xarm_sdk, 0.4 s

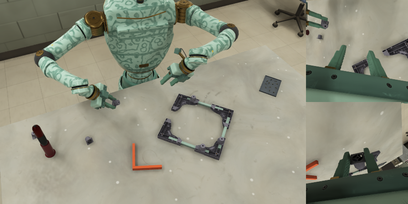R 477 -225 122, -8 61 -79, -92 26 30, 32. L 509 40 233, -25 -52 -82, -15 86 -49, 50. Base. Camera 1338 -238 1086, -64 16 -75, 24 97 0
right.set_servo_cartesian([476.7, -224.8, 121.6, 159.4, 32.8, -117.4])
right.set_gripper_position(247)
left.set_servo_cartesian([509.1, 40.0, 232.7, -148.9, -16.9, -179.8])
left.set_gripper_position(385)
base.move(0.0, 0.0, 0.0)

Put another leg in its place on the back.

right.set_servo_cartesian([483.1, -130.4, 141.4, 153.7, 45.8, -117.9])
right.set_gripper_position(0)
left.set_servo_cartesian([507.1, 35.4, 225.1, -148.9, -16.6, -179.8])
